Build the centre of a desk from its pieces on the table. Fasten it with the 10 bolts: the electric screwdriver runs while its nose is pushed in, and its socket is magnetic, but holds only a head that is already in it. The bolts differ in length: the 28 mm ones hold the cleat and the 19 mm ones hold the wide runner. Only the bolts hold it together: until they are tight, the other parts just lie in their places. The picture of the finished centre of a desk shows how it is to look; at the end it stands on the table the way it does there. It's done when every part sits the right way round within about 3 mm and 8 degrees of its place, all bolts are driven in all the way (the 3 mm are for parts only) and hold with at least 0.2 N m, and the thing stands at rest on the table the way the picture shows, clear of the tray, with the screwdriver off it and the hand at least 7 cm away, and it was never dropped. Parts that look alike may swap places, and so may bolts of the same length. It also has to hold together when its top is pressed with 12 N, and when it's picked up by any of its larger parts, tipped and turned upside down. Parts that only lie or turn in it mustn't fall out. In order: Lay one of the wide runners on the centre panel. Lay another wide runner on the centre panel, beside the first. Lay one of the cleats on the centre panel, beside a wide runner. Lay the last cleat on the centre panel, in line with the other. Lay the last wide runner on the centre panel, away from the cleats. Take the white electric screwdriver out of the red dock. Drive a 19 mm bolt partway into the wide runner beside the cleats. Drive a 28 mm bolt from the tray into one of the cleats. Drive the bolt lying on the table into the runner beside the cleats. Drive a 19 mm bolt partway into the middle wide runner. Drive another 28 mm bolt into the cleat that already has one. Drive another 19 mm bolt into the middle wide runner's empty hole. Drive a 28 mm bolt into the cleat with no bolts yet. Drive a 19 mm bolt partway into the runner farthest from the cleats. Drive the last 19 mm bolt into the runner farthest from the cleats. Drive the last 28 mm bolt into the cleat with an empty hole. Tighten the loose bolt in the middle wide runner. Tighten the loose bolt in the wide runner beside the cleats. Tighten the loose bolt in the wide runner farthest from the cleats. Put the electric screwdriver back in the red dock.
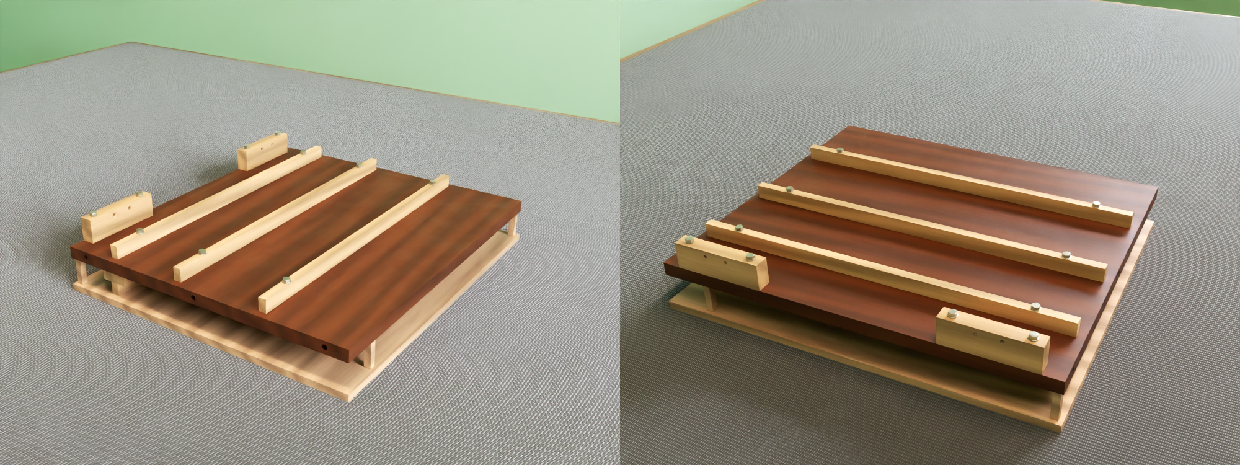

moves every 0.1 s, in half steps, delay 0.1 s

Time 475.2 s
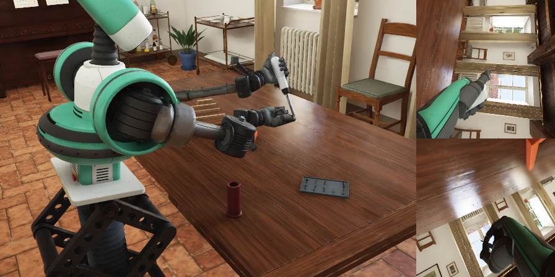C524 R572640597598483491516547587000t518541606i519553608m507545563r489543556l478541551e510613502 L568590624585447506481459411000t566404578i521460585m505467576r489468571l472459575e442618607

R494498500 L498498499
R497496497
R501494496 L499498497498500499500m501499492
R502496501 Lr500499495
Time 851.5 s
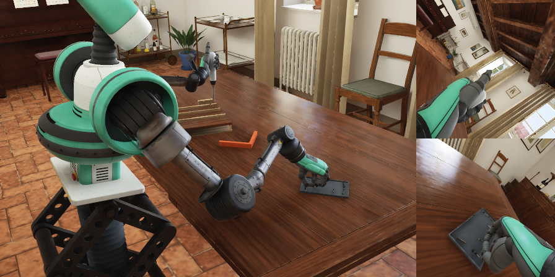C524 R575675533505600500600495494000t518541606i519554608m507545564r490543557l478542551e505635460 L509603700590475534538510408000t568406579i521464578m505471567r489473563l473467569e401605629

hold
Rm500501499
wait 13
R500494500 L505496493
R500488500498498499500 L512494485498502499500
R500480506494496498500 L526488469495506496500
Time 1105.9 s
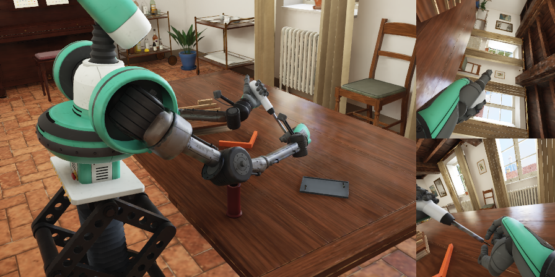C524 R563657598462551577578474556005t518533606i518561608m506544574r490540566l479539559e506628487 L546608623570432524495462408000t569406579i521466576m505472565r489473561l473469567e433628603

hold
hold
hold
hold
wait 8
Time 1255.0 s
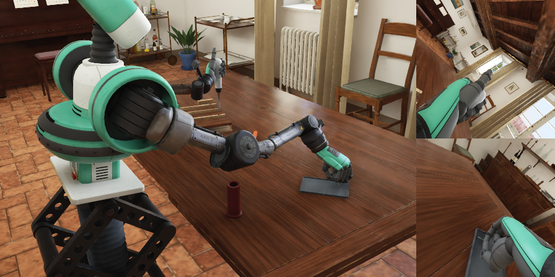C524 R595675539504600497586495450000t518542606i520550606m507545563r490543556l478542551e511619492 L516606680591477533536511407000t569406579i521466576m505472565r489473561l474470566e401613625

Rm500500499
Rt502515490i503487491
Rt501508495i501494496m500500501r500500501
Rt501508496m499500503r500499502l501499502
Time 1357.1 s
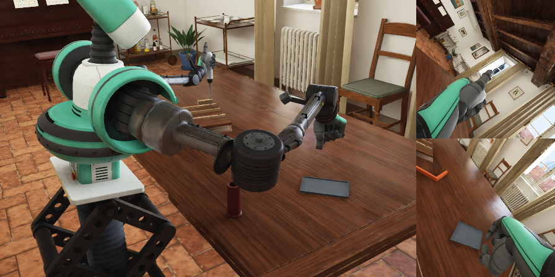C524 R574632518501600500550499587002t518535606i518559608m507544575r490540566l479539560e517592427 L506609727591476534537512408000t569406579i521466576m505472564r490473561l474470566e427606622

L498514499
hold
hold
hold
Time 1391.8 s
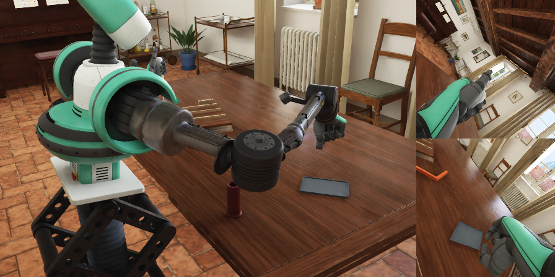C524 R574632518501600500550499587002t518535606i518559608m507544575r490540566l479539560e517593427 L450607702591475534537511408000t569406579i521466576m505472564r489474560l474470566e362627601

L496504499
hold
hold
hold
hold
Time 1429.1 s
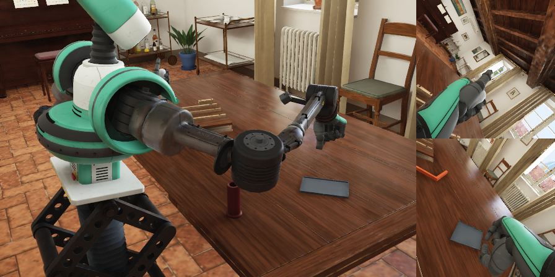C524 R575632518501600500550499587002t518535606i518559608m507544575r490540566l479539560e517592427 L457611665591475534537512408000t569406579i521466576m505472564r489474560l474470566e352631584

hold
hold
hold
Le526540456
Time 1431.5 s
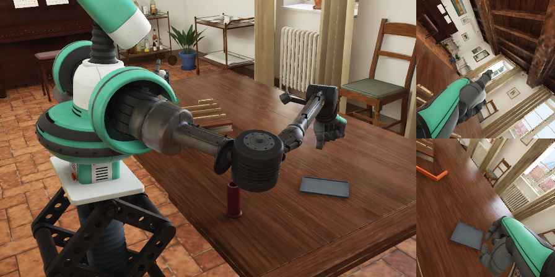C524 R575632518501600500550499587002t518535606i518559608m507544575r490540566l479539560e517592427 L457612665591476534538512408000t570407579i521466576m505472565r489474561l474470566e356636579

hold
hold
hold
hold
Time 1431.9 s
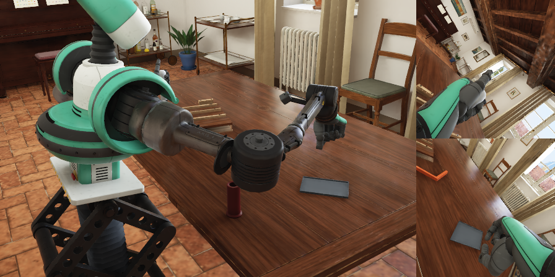C524 R574632518501600500550499587002t518535606i518559608m507544575r490540566l479539560e517592427 L457612665591476534538512408000t570407579i521466576m505472565r489474561l474470566e356636579

hold
hold
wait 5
L497502501
L497494501
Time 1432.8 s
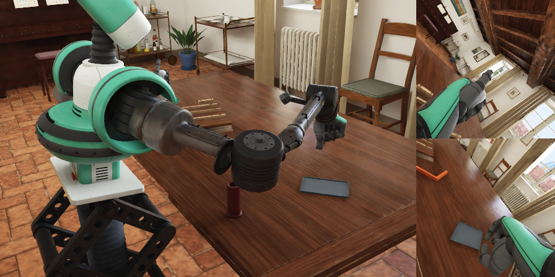C524 R575632518501600500550499587002t518535606i518559608m507544575r490540566l479539560e517592427 L457612665591476534537512408000t570407579i521466576m505472565r489474561l474470566e356636579

L497484503
L497474503
L496466499
L498472495
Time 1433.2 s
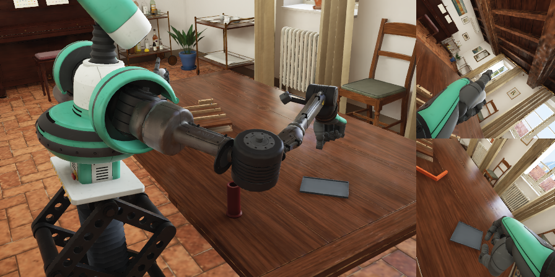C524 R575632519501600500550500587002t518535606i518559608m507544575r490540566l479539560e517592427 L457609666591475534538511408000t569407579i521466576m505472564r489474560l474470566e355635580

L499482497
hold
hold
hold
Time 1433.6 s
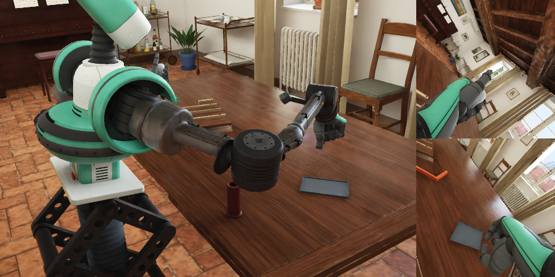C524 R574632518501600500550499587002t518535606i518559608m507544575r490540566l479539560e517592427 L457605665591475534537511408000t569407579i521466576m505472564r489474560l474470566e354633582

hold
hold
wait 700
L501496496
L505490493500502500500
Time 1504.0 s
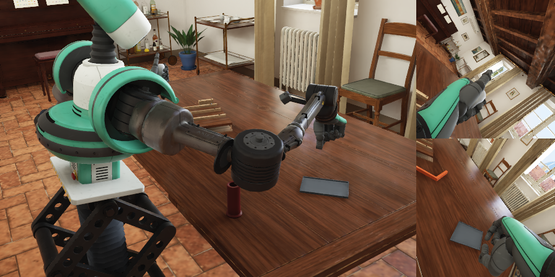C524 R575632518501600500550499587002t518535606i518559608m507544575r490540566l479539560e517592427 L457605665591475534537511408000t569407579i521466576m505472564r489474560l474470566e354633582

L510482483500506500500
L520474469502512501500
L533474450502518501500
L546478431503524499500
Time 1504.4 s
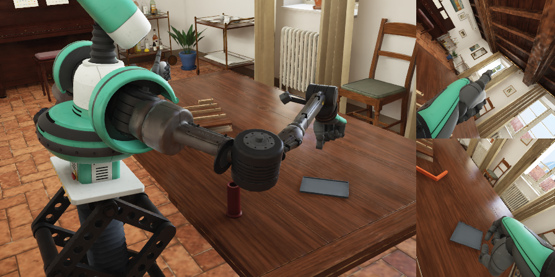C524 R574632518501600500550499587002t518535606i518559608m507544575r490540566l479539560e517592427 L460601660593475528532512406000t569407579i521466576m505472564r489474560l474470566e353632583

L550482418503528499500
L550482414503530499500
L552482414504530499500
L555480418504530499500
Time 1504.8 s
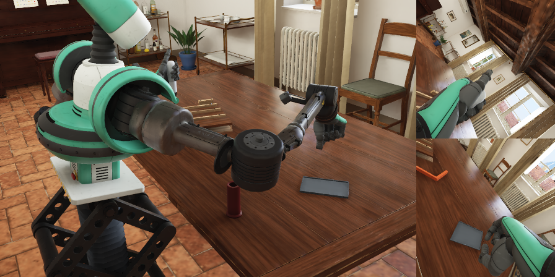C524 R575632518501600500550499587002t518535606i518559608m507544575r490540566l479539560e517592427 L471598643596473509513513402000t569407579i521466576m505472564r489474560l474470566e352631584

L558482421503530499500
L558484421503532499500
L558486421504532499500
L557486416504530501500
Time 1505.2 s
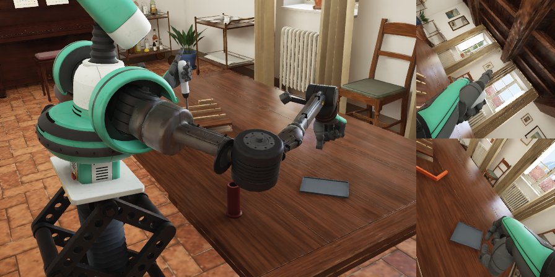C524 R575632518501600500550499587002t518535606i518559608m507544575r490540566l479539560e517592427 L483594625595471487491515402000t569407579i521466576m505472564r489474560l474470566e356632589

L556484414504530501500
L552482414504530499500
L552482414504530499500
L556484414504530499500
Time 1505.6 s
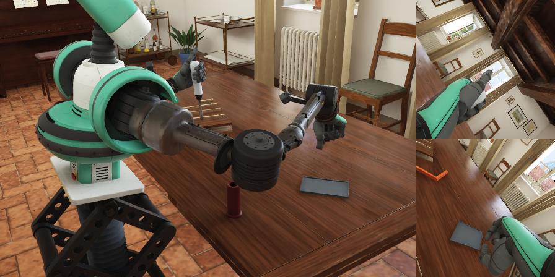C524 R575632518501600500550499587002t518535606i518559608m507544575r490540566l479539560e517592427 L495591606589470466471518406000t569407579i521466576m505472564r489474560l474470566e363632597

L557484416504530499500
L552484419504530501500
L543486415504526501500
L532494411501522503500
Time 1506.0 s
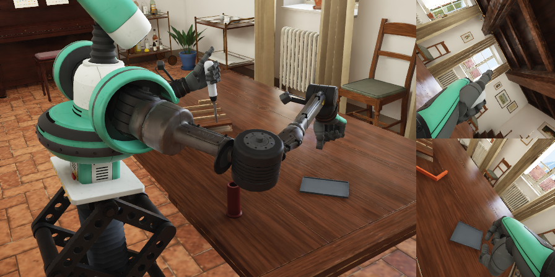C524 R575632518501600500550499587002t518535606i518559608m507544575r490540566l479539560e517592427 L506588587580470447451520415000t569407579i521466576m505472564r489474560l474470566e376633605

L523502406501518504500
L516504402501514504500
L510502400501514504500
L505500396501514504500e548518490
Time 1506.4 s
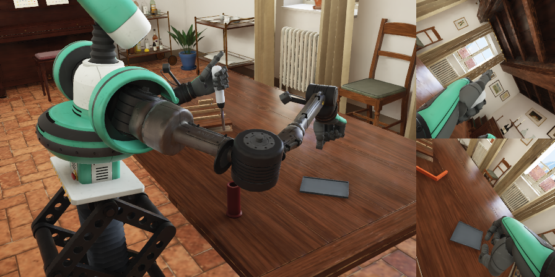C524 R575632518501600500550499587002t518535606i518559608m507544575r490540566l479539560e517592427 L511588567573471438441519421000t569407579i521466576m505472564r489474560l474470566e388634608

L503500395501512504500
L503504397501512504500
L504504399502514505500
L505504396501514504500
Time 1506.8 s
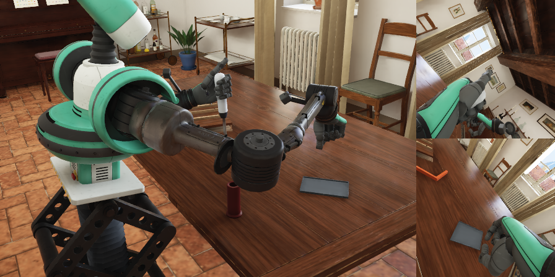C524 R575632518501600500550499587002t518535606i518559608m507544575r490540566l479539560e517592427 L512589544568472432434517427000t569407579i521466576m505472564r489474560l474471566e398639603

L507504392501512504500
L507504392501512504500
L507504392501514504500
L509504393501514504500
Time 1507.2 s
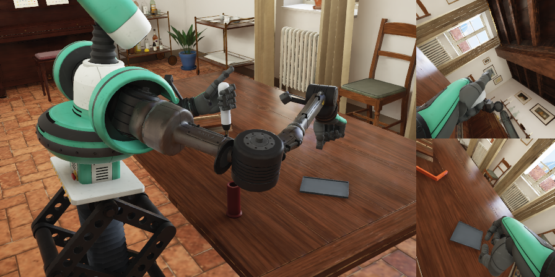C524 R575632518501600500550499587002t518535606i518559608m507544575r490540566l479539560e517592427 L513590522562473426427515433000t569407579i521466576m505472564r489474560l474471566e410644594

L509506397501512504500
L508506405501512504500
L505508421501510504500e528508451
L505512444501508503500
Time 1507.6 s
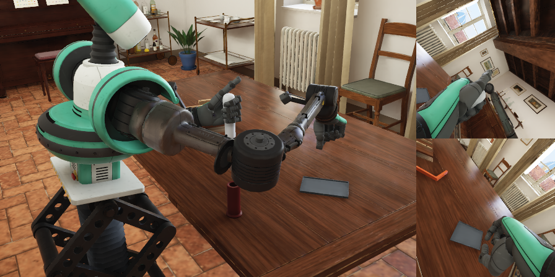C524 R575632518501600500550499587002t518535606i518559608m507544575r490540566l479539560e517592427 L515591500556474421421513440000t569407579i521466576m505472564r489474560l474471566e421647582

L503514467501504503500
L498514487
L497510497
hold
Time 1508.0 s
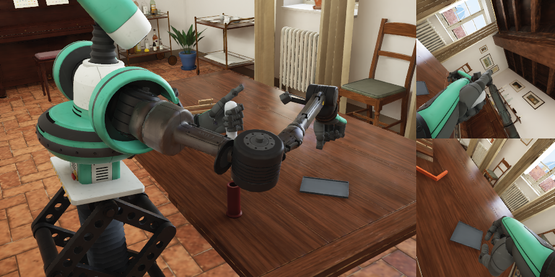C524 R575632518501600500550499587002t518535606i518559608m507544575r490540566l479539560e517592427 L515595494554475420419512442000t569407579i521466576m505472564r489474560l474471566e422648576

hold
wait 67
L500500500
L500504500
L501512498503500499500
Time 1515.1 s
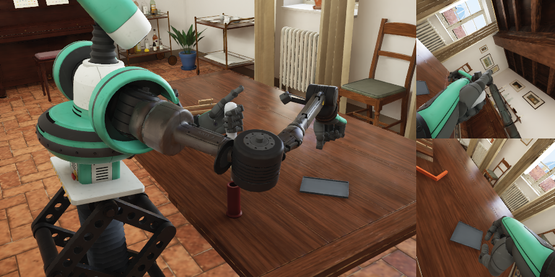C524 R575632518501600500550499587002t518535606i518559608m507544575r490540566l479539560e517592427 L515595494554475420419512442000t569407579i521466576m505472564r489474560l474471566e422648576

L501520498
L501530498
L501536498
L501542498
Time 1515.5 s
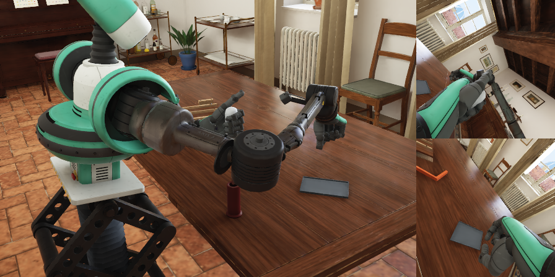C524 R575632518501600500550499587002t518535606i518559608m507544575r490540566l479539560e517592427 L515600494554475420419513442000t569407579i521466576m505472564r489474560l474471566e418649575

L500546500
L500546500
L500544500
L500544500
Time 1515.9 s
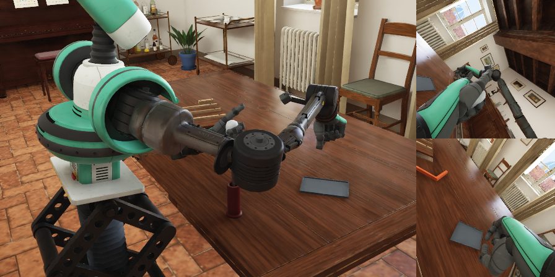C524 R575632518501600500550499587002t518535606i518559608m507544575r490540566l479539560e517592427 L516609493554475420419513442000t569407579i521466576m505472564r489474560l474471566e414651573

L498542499
L498534499
L500524500
L500512500
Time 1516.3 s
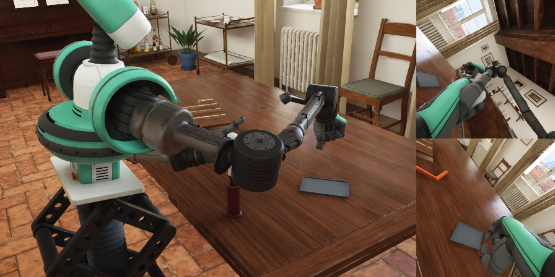C524 R575632518501600500550499587002t518535606i518559608m507544575r490540566l479539560e517592427 L516617493554475420419513442000t569407579i521466576m505472564r489474560l474471566e410652572

hold
hold
hold
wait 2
L499504502
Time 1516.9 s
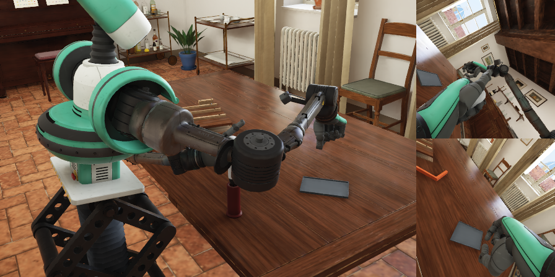C524 R575632518501600500550499587002t518535606i518559608m507544575r490540566l479539560e517592427 L516619493554475420419512442000t569407579i521466576m505472564r489474560l474471566e410652572

L497510501
L500512500
L500510500
L500510500
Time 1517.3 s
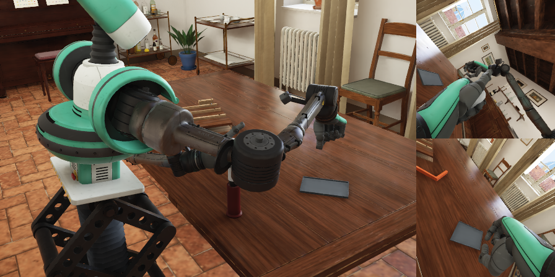C524 R575632518501600500550499587002t518535606i518559608m507544575r490540566l479539560e517592427 L516621494554475420419512442000t569407579i521466576m505472564r489474560l474471566e409652572

L500510500
L501508498
L501506498
L500498500l499499495
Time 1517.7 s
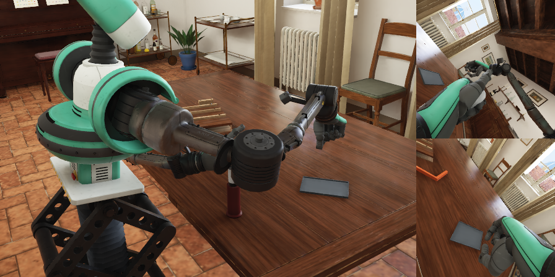C524 R574632518501600500550499587002t518535606i518559608m507544575r490540566l479539560e517592427 L516623494554475420420513442000t569407579i521466576m505472564r489474560l474471566e409652573

hold
hold
hold
hold
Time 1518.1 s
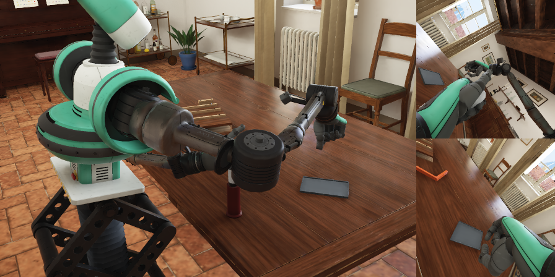C524 R575632518501600500550499587002t518535606i518559608m507544575r490540566l479539560e517592427 L516623494554475420419512442000t569407579i521466576m505472564r489474560l473471565e409652573

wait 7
Lm500498494
Li500497501m500497504r500497505l500496502
Li501482518m500484527r500485527l499485515
L501500498i501466524m499458542r498461541l496471522
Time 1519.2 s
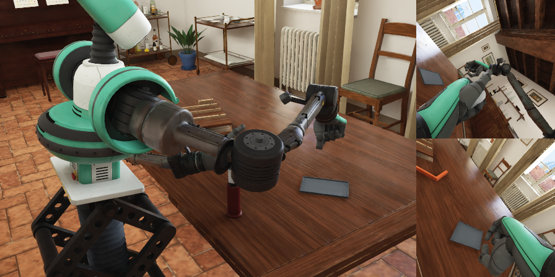C524 R575632518501600500550499587002t518535606i518559608m507544575r490540566l479539560e517592427 L516622494554475420419512442000t569407579i521465577m505472565r489473561l473470566e409652573

Li502466519m499454533r497457532l495470518
Li502473510m500466517r498468516l496477509
Li500484505m500486505r500488505l499490503
Li500493502m500493503r500493502l499495501
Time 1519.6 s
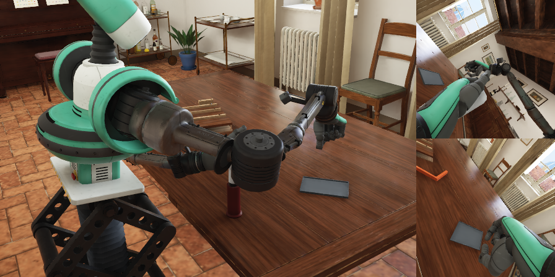C524 R575632518501600500550499587002t518535606i518559608m507544575r490540566l479539560e517592427 L516622493554475420419513442000t565404580i523428602m505426608r487431603l469438590e409652572

Li500499500
L501500504l500499500
L501500509m500499500
L502500518
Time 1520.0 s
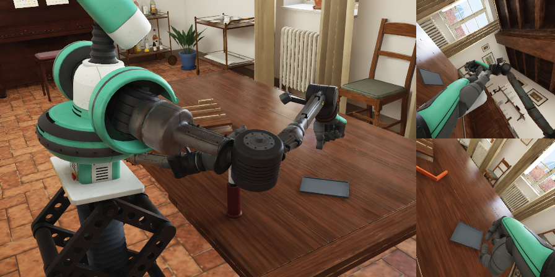C524 R574632518501600500550499587002t518535606i518559608m507544575r490540566l479539560e517592427 L516623494554475419419513442000t565404580i523421604m505419610r487424605l468433590e409652573

L506500525
L507498534
L506498543
L503494552
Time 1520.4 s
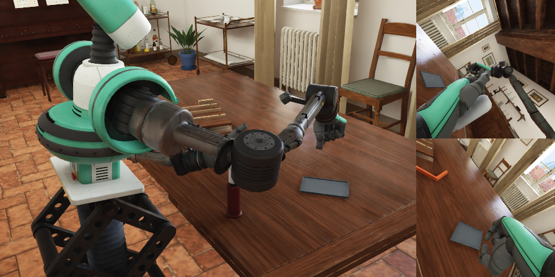C524 R574632518501600500550499587002t518535606i518559608m507544575r490540566l479539560e517592427 L517623499554475420419512442000t565404580i523422604m505419610r487424605l468433590e409651576

L499490561
L495488562
L493488561
L495490549e488484540
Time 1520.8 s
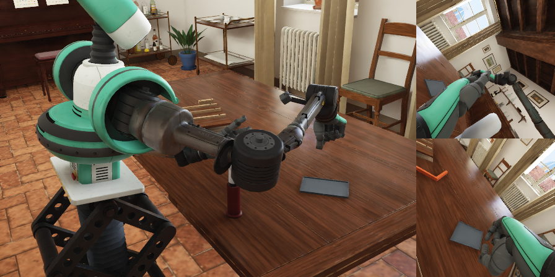C524 R575632518501600500550499587002t518535606i518559608m507544575r490540566l479539560e517592427 L517621511554476419419513442000t565404580i523422604m505419610r487424605l468433590e406649584

L497492533
L498496518
L500498506
hold
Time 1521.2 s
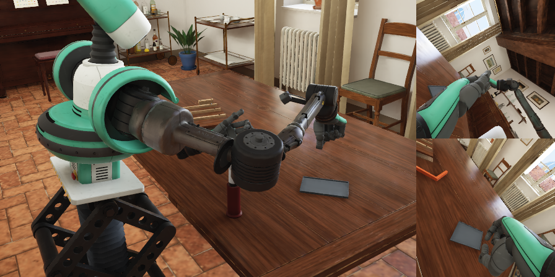C524 R575632518501600500550499587002t518535606i518559608m507544575r490540566l479539560e517592427 L516620519554476419419513442000t565404580i523422604m505419610r487424605l468433590e403646591

hold
hold
hold
hold
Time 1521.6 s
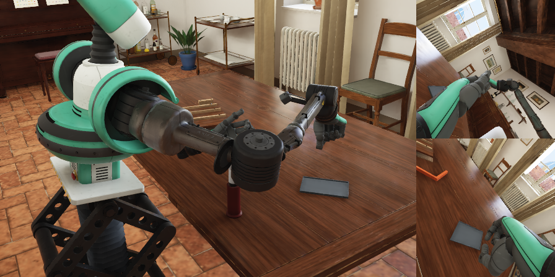C524 R575632518501600500550499587002t518535606i518559608m507544575r490540566l479539560e517592427 L516620519554475420419513442000t565404580i523422604m505419610r487424605l468433590e403646591

hold
hold
hold
hold
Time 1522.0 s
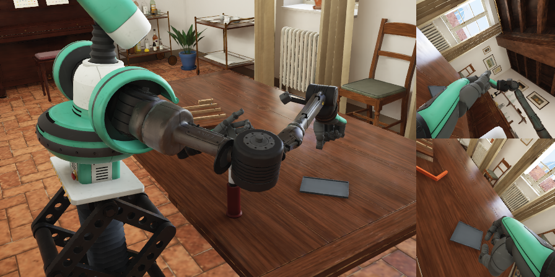C524 R575632518501600500550499587002t518535606i518559608m507544575r490540566l479539560e517592427 L516620519554475420419513442000t565404580i523422604m505419610r487424605l468433590e403646591

hold
hold
hold
hold
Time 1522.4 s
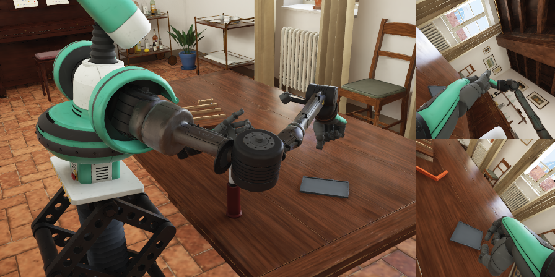C524 R575632518501600500550499587002t518535606i518559608m507544575r490540566l479539560e517592427 L516620519554475420419513442000t565404580i523422604m505419610r487424605l468433590e403646591

done
